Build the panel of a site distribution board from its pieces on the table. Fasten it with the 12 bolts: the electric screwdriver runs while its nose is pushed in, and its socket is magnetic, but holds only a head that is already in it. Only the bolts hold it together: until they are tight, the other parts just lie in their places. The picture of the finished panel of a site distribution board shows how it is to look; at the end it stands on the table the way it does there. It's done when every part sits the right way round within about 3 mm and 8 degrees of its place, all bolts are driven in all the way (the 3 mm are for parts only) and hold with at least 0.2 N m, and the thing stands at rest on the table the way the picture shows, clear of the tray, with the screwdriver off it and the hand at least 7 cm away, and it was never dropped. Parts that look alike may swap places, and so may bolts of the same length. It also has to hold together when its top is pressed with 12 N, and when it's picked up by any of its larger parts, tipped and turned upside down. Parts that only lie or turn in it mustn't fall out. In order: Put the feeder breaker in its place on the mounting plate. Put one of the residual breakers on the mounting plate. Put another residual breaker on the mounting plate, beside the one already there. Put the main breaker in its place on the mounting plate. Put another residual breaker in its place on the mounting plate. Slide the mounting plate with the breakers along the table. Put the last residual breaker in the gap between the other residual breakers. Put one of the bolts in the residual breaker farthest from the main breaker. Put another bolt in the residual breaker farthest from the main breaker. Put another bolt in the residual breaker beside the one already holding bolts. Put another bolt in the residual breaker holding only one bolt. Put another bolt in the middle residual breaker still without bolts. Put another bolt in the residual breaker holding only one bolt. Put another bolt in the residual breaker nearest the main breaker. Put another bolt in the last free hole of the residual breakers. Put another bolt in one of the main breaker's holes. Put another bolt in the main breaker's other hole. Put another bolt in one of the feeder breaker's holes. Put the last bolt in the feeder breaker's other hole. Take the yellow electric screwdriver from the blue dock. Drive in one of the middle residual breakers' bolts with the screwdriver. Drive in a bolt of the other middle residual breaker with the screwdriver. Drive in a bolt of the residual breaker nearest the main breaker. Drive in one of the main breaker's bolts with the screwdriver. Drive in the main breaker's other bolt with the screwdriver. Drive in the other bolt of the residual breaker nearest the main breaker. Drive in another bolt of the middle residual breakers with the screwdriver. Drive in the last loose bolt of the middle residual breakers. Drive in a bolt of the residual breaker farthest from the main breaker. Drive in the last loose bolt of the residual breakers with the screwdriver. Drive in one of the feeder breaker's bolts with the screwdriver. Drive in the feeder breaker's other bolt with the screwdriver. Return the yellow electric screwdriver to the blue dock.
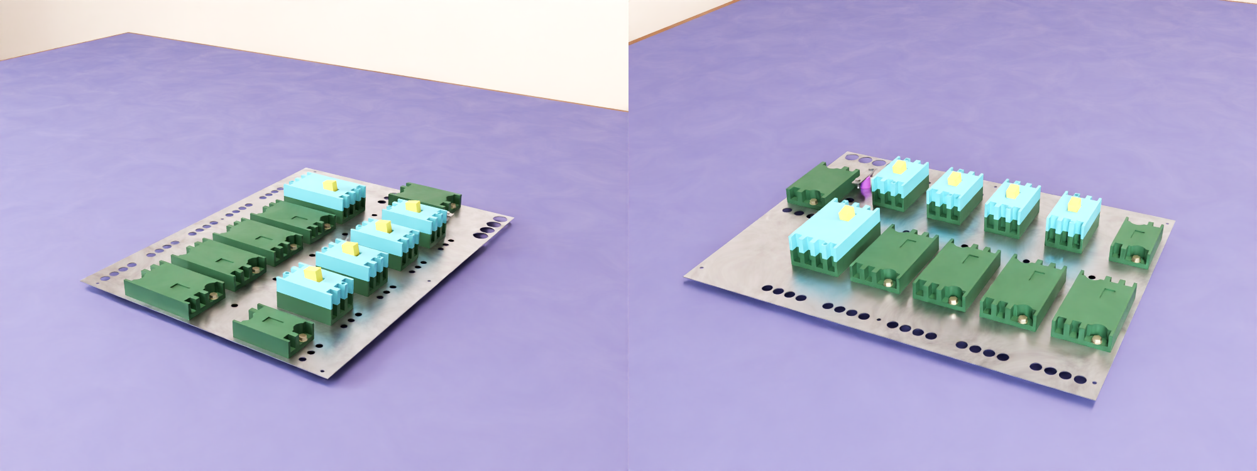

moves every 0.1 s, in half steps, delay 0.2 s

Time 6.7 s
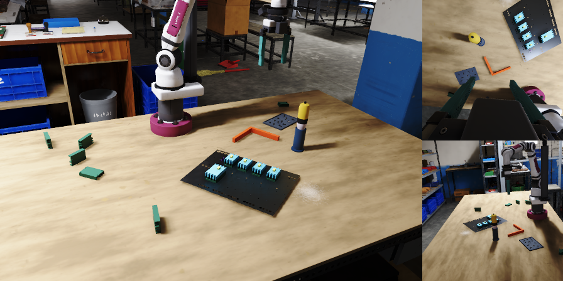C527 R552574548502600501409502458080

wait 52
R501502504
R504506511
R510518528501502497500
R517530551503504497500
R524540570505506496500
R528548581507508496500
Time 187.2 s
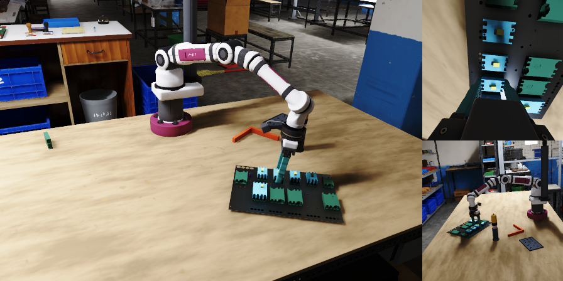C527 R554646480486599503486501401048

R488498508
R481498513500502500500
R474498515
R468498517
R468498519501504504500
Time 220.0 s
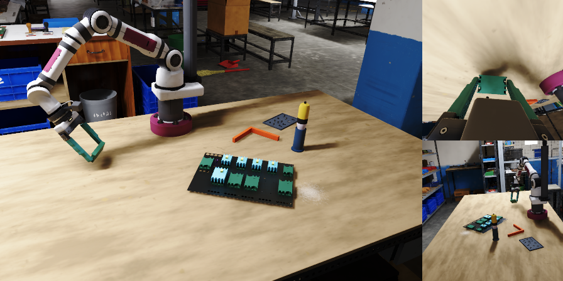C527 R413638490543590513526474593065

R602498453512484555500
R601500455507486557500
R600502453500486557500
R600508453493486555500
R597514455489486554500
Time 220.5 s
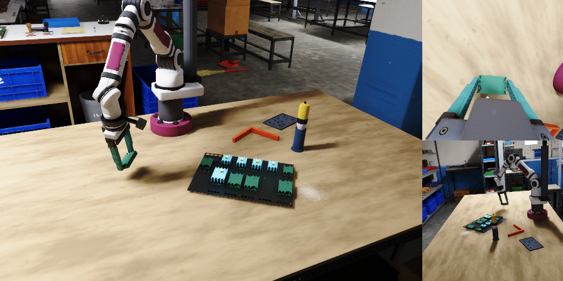C527 R438638479494597524526478594065

R590520459485488549500
R574524464484490539500
R550530474486494526500
R531532485491496516500
R513530496
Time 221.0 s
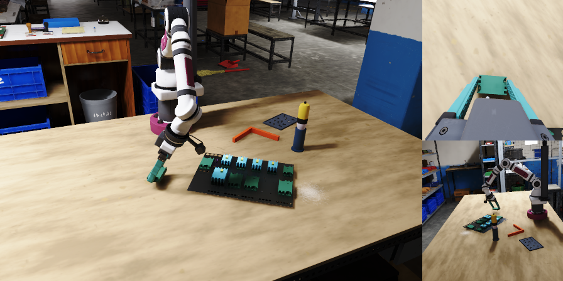C527 R459643469453588511522499598065

R504522499
R500512500
hold
hold
hold
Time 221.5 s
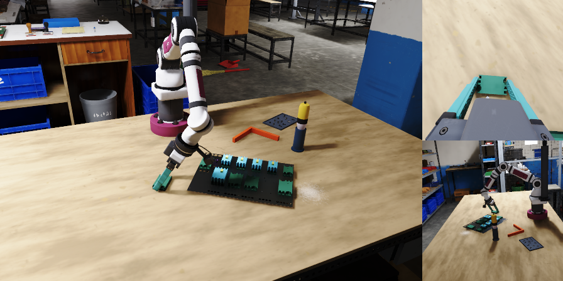C527 R461648468451587509521502598064

hold
hold
R500502500500500500516
hold
hold
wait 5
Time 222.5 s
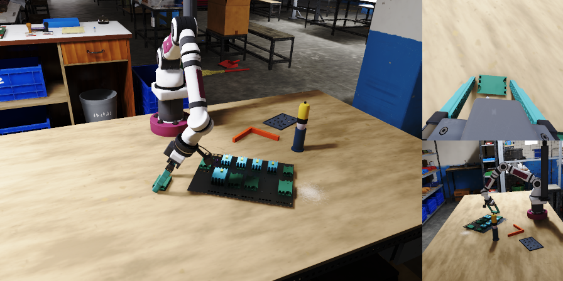C527 R461648468451587509521502598080

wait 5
R500500500499500496500
R500500500498500488500
R504500499495500479500
R506500498494500468500
R506500498492500458500
R504500499491500455500
R504502499492500456500
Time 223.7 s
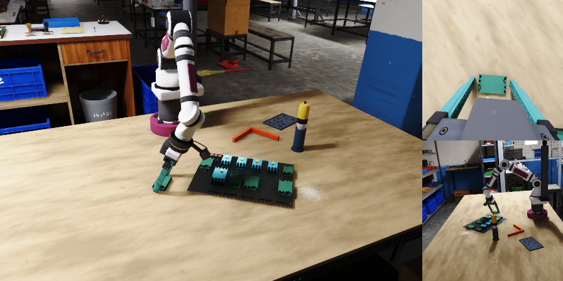C527 R462648468468595505521502598080

R504502499493500467500
R504502499495500479500
R504500499498502488500
R500500500498502494500
R500500500499500498500
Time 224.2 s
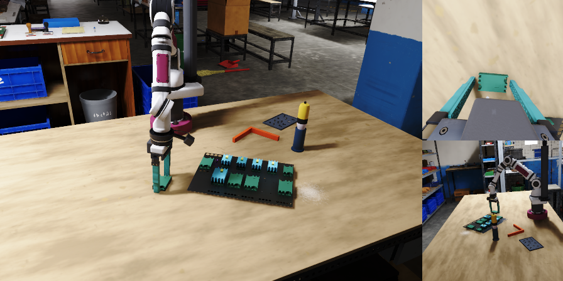C527 R463649468498600498521502598080

hold
hold
hold
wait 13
R500500500500500500460
R500500500500500500460
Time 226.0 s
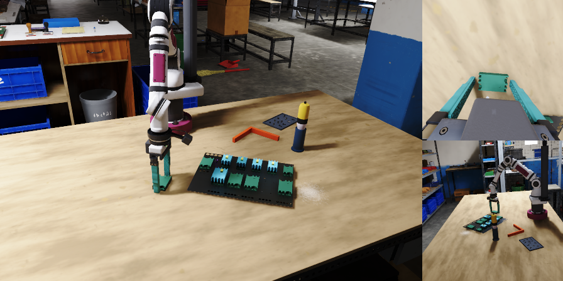C527 R463649468500600498522502598080

R500500500500500500460
R500500500500500500460
R500500500500500500490
R500500500500500500490
R500500500500500500490
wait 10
R500498500
R500494500
R503486501
R511472501
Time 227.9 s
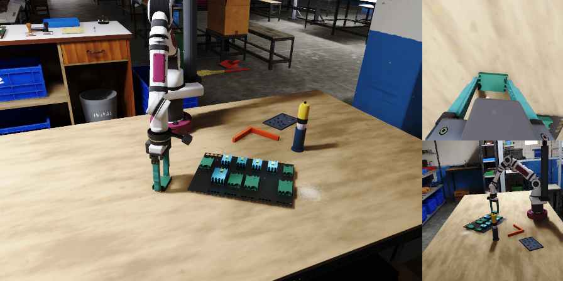C527 R463648468500600498522502598065

R527462499500498500500
R552460499500496500500
R575464498502496499500
R594472498502496499500
R604478496499496498500
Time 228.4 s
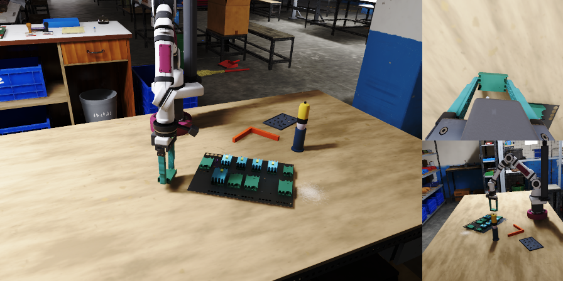C527 R473639468499600498519502598065

R608484495499496498500
R611488496
R613492496
R613496496
R613498496
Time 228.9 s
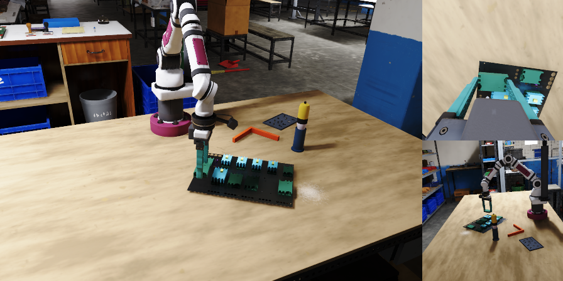C527 R499635467498600498517502599065

R613500496501502496500
R611506496499504496500
R605514498499504496500
R596522497499504498500
R579530496499504498500
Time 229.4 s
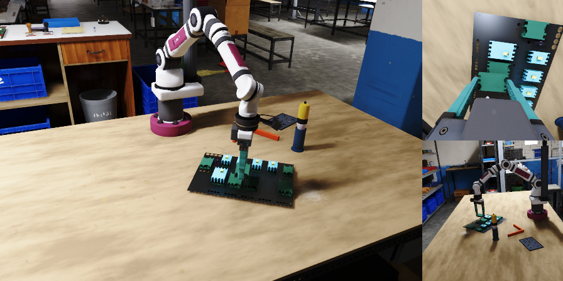C527 R529635466499600499519502598065

R552536497
R527536497499502496500
R511528496
R503516497
R499506498
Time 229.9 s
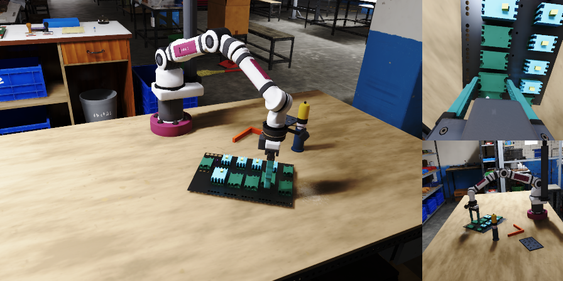C527 R544643466500600499521501598065

hold
hold
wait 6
R500502500
R500504500
R498508501
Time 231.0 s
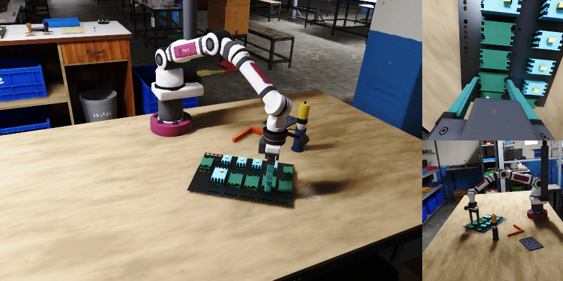C527 R544645466500600499522501598065

R499510503501500502500
R501510502
R500508500
hold
R498504501
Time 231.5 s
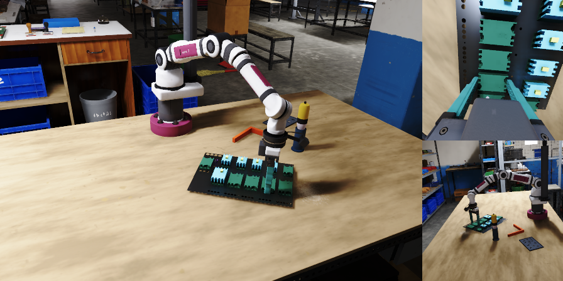C527 R544647466499600499522501598065

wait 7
R498504501500500500514
R498504501500500500507
hold
hold
hold
